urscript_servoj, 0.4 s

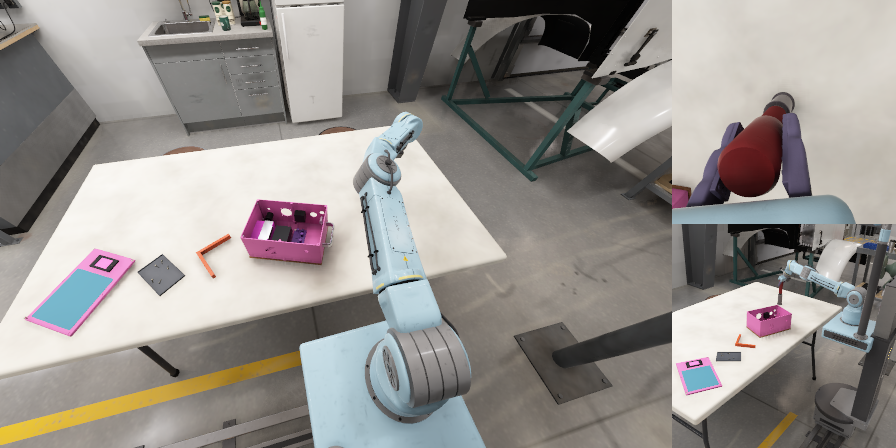R joints 3 81 -69 46 67 75 111, 794 -269 942, 43 -3 -90, -7 -100 0, 35. Torso joints 584. Base. Camera 14 166 1566, 61 -16 -78, -25 -97 0
servoj([0.0534, 1.4086, -1.2040, 0.8053, 1.1611, 1.3069, 1.9459])
rq_move(132)
set_torso([0.584])
set_base([0.000, 0.000, 0.0000])

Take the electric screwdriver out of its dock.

servoj([0.0514, 1.3720, -1.2529, 0.7916, 1.1311, 1.3750, 1.9482])
rq_move(254)
